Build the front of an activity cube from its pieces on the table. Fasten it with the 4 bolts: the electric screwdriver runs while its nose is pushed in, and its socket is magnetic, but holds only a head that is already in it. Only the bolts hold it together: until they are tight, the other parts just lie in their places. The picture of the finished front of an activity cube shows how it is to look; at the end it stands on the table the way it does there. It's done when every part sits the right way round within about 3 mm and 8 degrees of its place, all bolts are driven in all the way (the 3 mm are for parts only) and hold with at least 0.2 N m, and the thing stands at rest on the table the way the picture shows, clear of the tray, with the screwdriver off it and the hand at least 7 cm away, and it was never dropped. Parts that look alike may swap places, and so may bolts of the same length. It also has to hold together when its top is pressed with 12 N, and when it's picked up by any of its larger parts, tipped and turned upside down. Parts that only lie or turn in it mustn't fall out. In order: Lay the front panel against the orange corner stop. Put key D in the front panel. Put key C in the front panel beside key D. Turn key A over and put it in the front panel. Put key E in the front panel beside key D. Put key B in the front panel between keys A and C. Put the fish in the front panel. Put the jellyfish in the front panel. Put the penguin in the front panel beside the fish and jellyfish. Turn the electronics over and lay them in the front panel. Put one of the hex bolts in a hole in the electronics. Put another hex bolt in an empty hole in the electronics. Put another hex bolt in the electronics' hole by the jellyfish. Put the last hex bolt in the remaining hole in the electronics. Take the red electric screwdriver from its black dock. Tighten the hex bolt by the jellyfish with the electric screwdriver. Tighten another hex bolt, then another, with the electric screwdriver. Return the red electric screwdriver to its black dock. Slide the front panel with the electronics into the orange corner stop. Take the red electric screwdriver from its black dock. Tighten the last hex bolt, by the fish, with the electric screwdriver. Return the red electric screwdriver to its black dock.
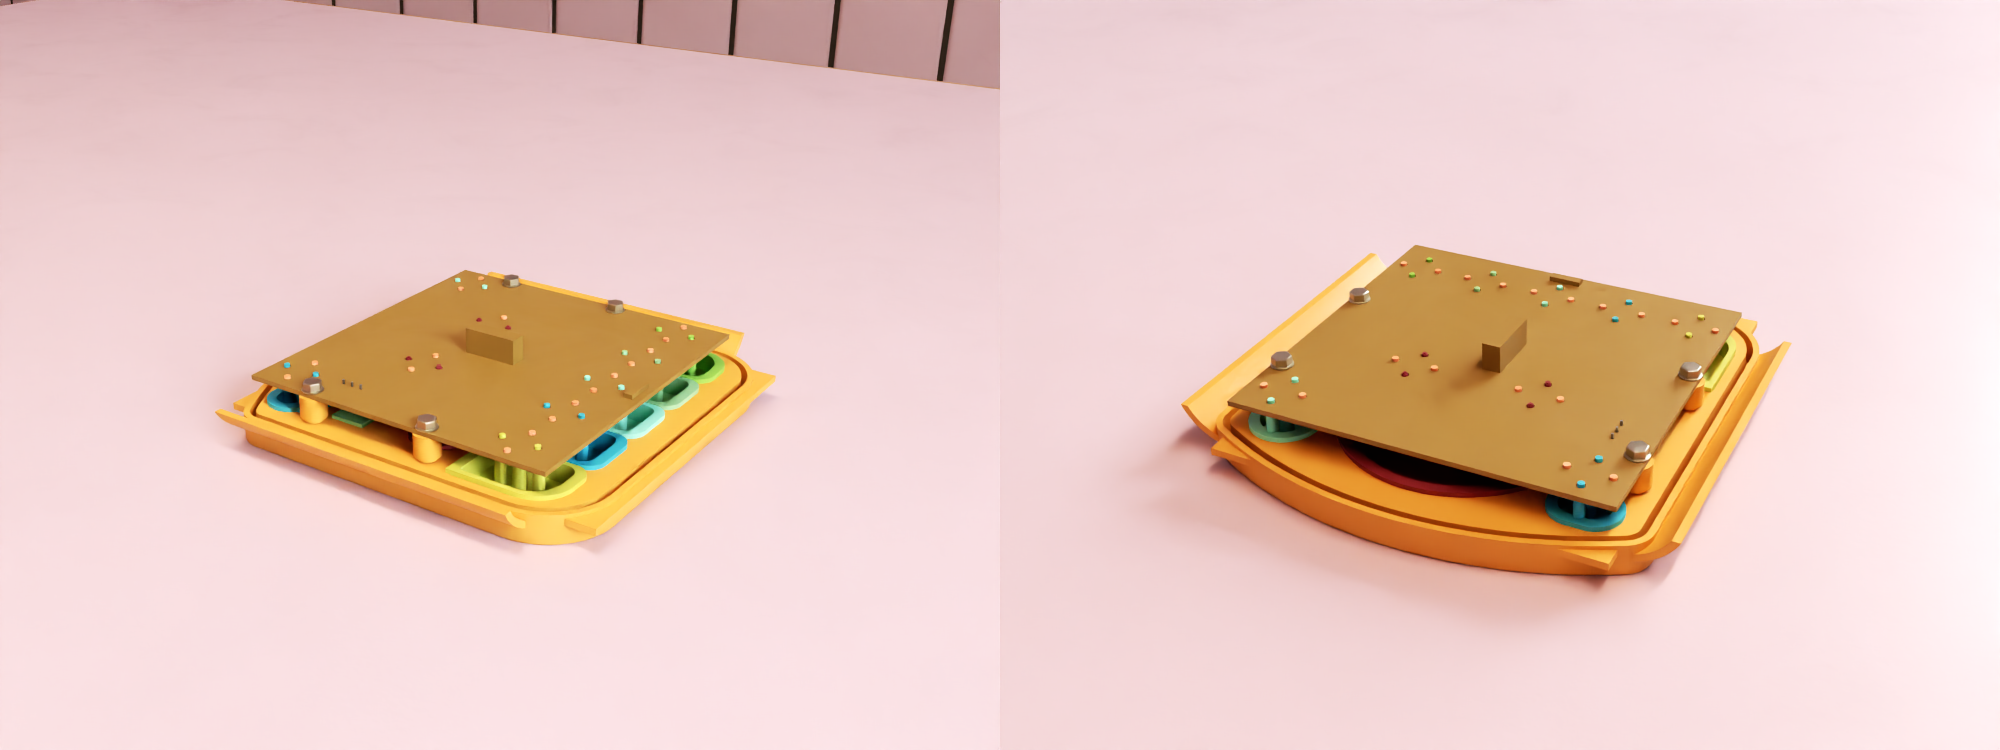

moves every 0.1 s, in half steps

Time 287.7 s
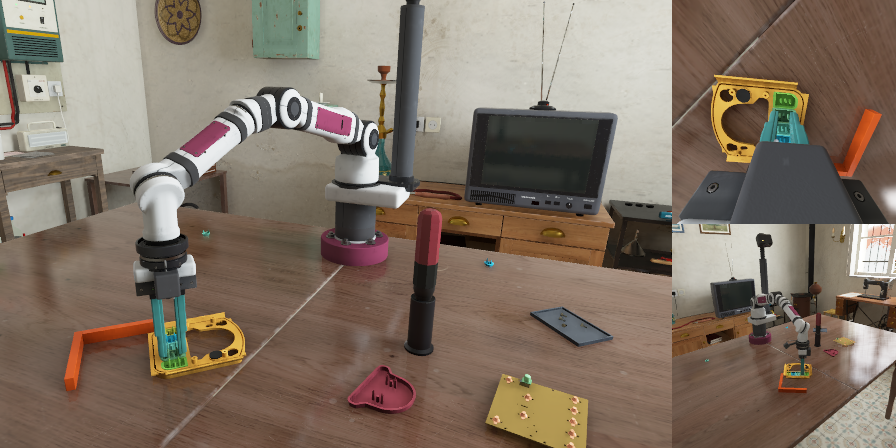C517 R440599399500600499409500459016

R499504502
R500502500
R500502500503500499515
R500502500503500499506
R500502500500500500500
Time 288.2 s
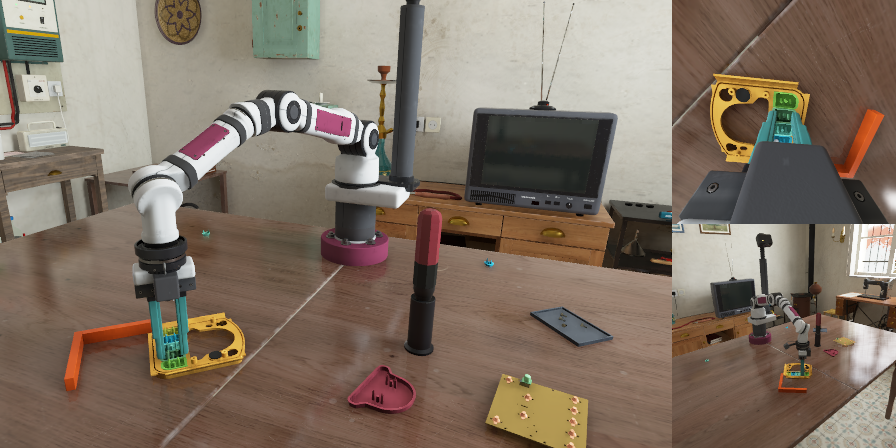C517 R440599399500600500409501459022

hold
hold
hold
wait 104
R500498500
R500484500
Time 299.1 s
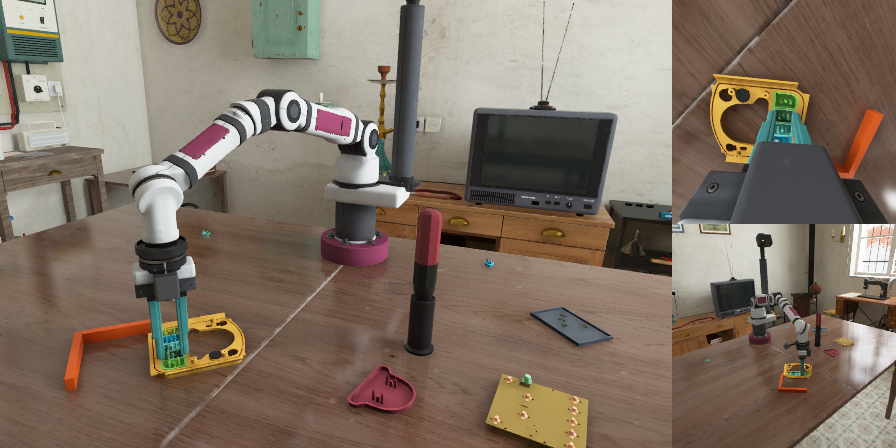C517 R440599399500600500409500459022

R498466504500500500505
R491450529
R483446560
R473456587
R466474601503502499500
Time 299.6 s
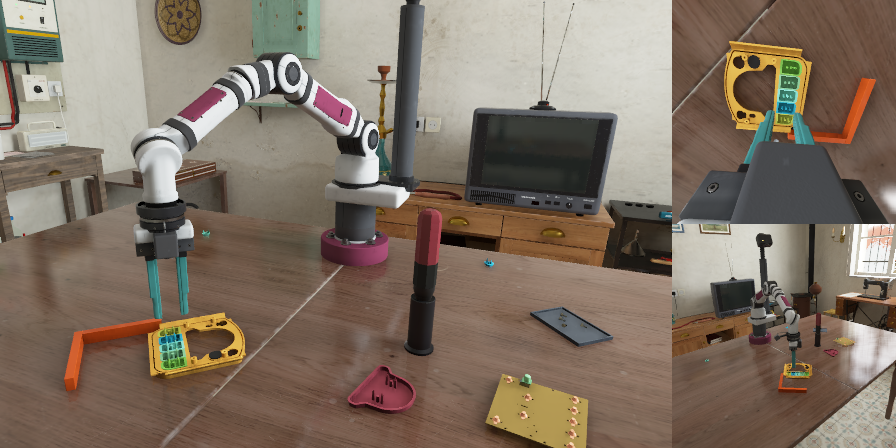C517 R436588412500600499409499459027

R466484607503504499500
R471486610
R473488611
R474492609504502500500
R472496608
